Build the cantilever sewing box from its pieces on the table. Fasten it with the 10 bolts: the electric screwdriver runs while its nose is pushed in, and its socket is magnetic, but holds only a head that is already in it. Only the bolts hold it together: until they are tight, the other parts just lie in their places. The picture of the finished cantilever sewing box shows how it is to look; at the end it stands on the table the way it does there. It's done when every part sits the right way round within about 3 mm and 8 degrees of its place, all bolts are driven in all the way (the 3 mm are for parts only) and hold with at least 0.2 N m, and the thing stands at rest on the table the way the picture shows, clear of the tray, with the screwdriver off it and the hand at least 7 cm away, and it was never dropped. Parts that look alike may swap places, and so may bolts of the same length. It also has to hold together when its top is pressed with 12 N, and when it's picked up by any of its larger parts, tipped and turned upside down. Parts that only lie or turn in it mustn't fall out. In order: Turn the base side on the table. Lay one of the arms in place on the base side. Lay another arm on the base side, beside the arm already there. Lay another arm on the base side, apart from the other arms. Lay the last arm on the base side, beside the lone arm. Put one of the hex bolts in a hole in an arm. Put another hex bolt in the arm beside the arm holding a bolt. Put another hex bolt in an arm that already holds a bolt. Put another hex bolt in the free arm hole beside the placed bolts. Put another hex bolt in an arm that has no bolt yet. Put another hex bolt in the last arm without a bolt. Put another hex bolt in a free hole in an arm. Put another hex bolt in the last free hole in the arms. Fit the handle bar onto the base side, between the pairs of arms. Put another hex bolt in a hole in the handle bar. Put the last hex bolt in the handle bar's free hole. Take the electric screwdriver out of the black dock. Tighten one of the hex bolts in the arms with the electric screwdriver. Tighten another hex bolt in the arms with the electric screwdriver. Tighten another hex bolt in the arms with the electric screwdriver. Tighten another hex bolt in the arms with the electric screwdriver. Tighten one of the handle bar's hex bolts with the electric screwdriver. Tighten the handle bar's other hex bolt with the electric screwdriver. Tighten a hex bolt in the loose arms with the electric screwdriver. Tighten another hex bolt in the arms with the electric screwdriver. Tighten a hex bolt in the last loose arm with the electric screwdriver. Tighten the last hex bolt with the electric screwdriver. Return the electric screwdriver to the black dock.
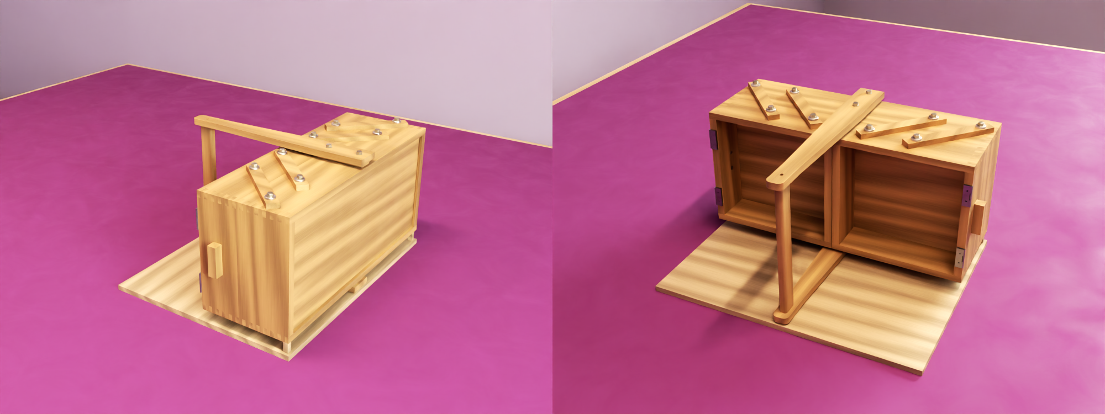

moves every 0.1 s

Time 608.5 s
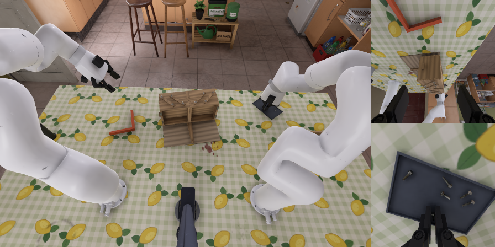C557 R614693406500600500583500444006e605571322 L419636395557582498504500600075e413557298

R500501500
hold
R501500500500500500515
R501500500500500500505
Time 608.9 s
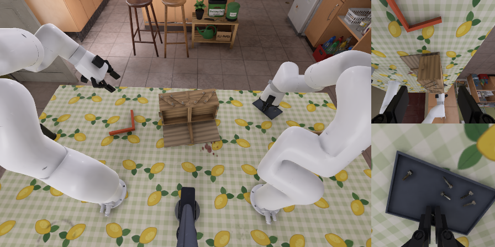C557 R614693406500600500583500444006e605571322 L419636395557582498504500600075e413557298

hold
R500500500
hold
hold
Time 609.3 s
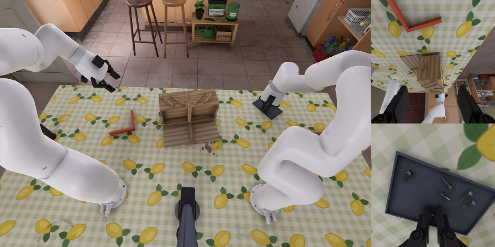C557 R615694406500600500583500444011e605571322 L419636395557582498504500600075e413557298

hold
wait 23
R500500501500499500500
R500499502
R501499503500498500500
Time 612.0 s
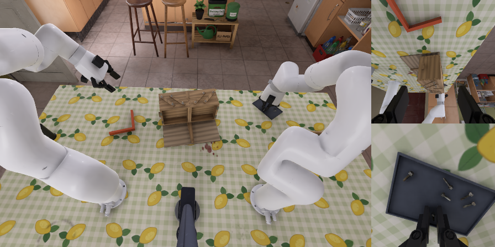C557 R615693407500600500583500445011e605571322 L419636395557582498504500600075e413557298

R502499504
R503500504500499500500
R503501505
R502502504
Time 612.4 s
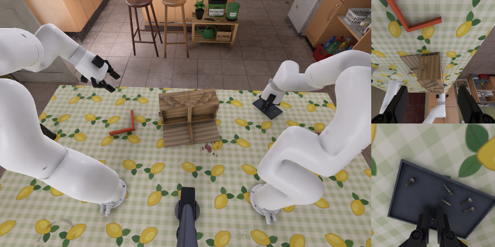C557 R616693409500600500584500446011e606572323 L419636395557582498504500600075e413557298

hold
hold
R500501500500500500489
hold
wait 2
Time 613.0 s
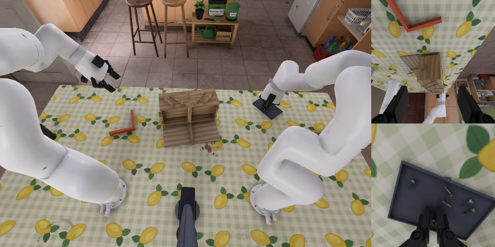C557 R616694409500600500584500446010e606572324 L419636395557582498504500600075e413557298

hold
hold
hold
hold
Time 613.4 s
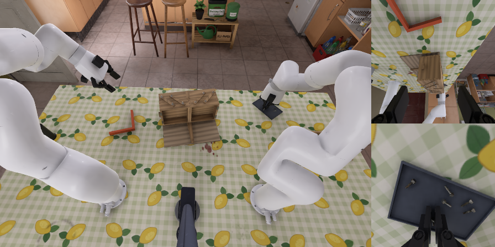C557 R616694409500600500584500446006e606572324 L419636395557582498504500600075e413557298

hold
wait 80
R500500500
R500498499
R498492499500498501500
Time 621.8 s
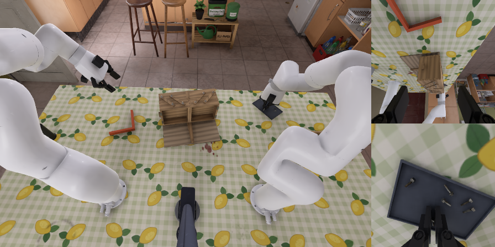C557 R616694409500600500584500446006e606572323 L419636395557582498504500600075e413557298

R493481499501496503500
R486472498503492506500
R476466495504486510500
R469464494506481513500
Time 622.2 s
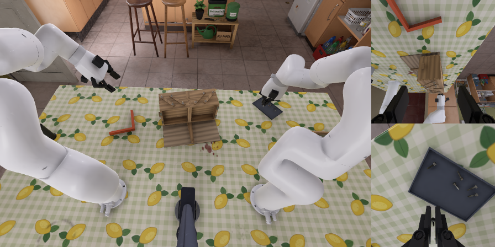C557 R610683407492600503590509456006e604567316 L419636395557582498504500600075e413557298

R462465493508478515500
R459467491509478516500
R457469490511478516500
R456468490513478516500
